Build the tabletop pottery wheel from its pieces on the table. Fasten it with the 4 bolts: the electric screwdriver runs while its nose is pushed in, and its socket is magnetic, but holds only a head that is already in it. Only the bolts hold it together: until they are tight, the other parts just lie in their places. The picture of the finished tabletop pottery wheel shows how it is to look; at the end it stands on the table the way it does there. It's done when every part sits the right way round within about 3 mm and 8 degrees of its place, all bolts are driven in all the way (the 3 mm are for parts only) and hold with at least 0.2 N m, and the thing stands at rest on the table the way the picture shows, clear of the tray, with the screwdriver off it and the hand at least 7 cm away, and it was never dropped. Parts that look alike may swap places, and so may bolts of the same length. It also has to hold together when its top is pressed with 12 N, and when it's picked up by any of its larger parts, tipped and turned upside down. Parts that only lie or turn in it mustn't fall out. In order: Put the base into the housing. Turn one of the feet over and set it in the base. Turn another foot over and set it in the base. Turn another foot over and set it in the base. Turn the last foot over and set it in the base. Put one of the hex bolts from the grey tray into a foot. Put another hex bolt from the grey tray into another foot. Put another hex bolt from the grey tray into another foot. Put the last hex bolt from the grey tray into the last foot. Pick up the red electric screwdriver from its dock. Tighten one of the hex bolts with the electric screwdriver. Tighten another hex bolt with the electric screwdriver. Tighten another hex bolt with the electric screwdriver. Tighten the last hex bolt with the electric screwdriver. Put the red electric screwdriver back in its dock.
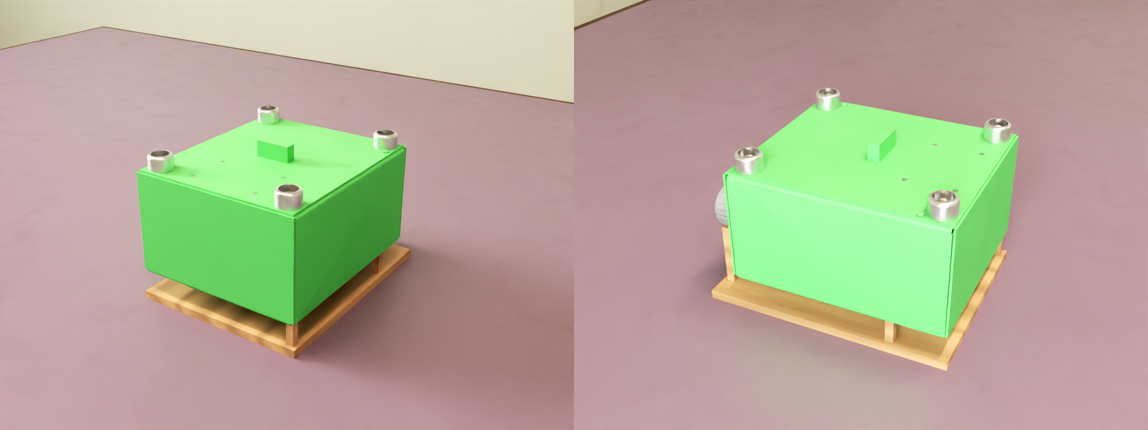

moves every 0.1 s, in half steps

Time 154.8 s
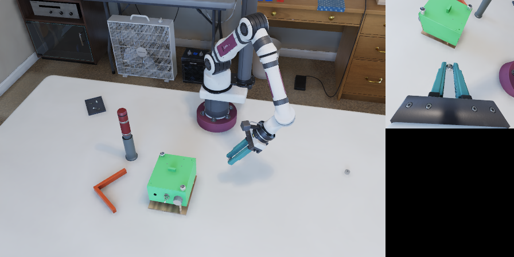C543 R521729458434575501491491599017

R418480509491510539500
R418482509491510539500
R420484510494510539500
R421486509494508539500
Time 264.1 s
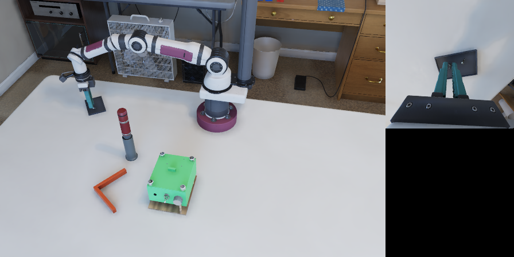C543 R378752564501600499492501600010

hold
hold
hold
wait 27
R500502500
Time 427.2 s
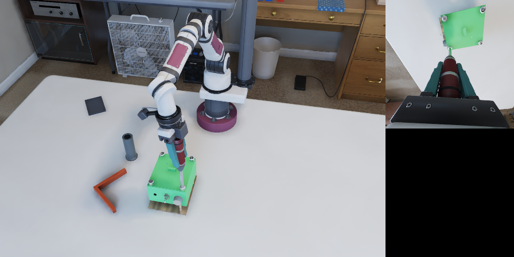C543 R485698430512599495548499588034

hold
hold
hold
R500508500
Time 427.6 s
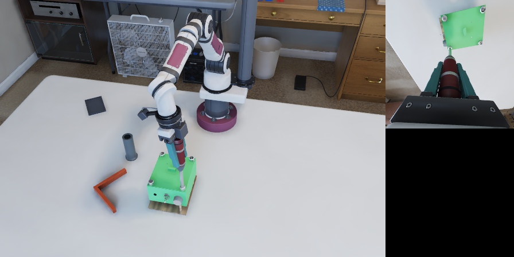C543 R485698430512599495548499588034

hold
hold
hold
hold
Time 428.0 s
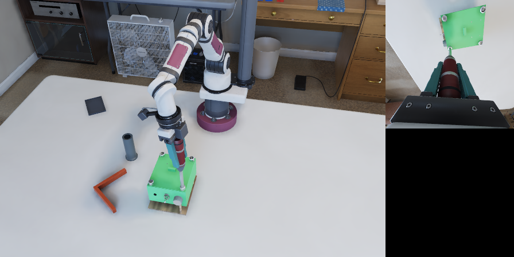C543 R485698430512599495548499588034

hold
R500508500
hold
hold
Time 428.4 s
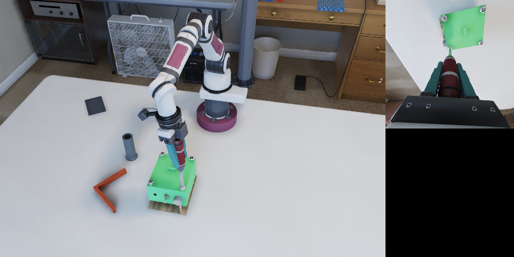C543 R485698430512599495548499588034

hold
hold
hold
hold
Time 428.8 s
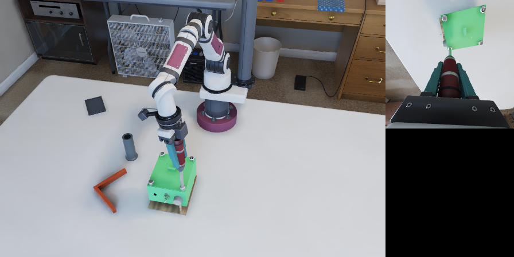C543 R485698430512599495548499588034

hold
hold
hold
hold
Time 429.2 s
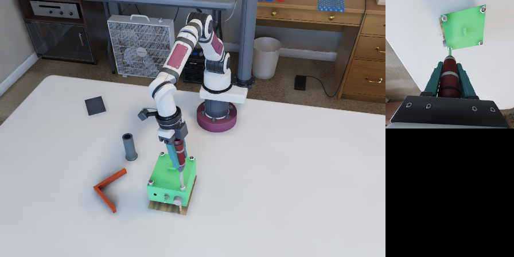C543 R485698430512599495548499588034

R500506500
hold
hold
hold
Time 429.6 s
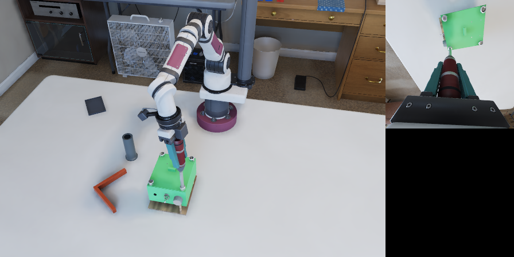C543 R485698430512599495548499588034

hold
hold
hold
hold
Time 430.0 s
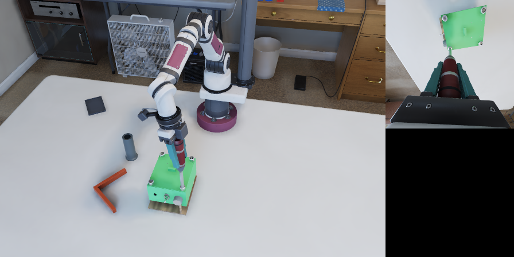C543 R485698430512599495547499588034

hold
hold
hold
hold
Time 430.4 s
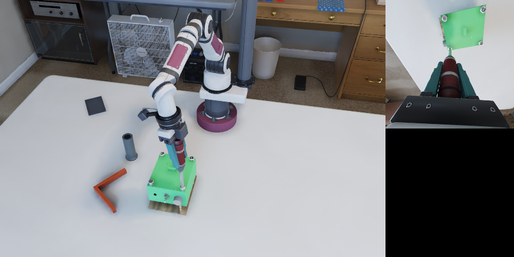C543 R485698430512599495548499588034

hold
hold
hold
hold
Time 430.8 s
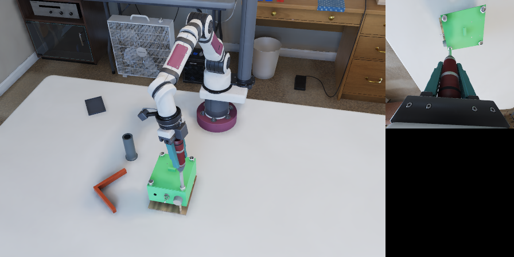C543 R485698430512599495548498588034

hold
hold
hold
hold
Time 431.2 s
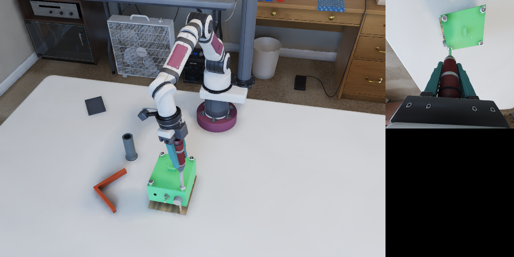C543 R485698430512599495548499588034

hold
hold
hold
hold
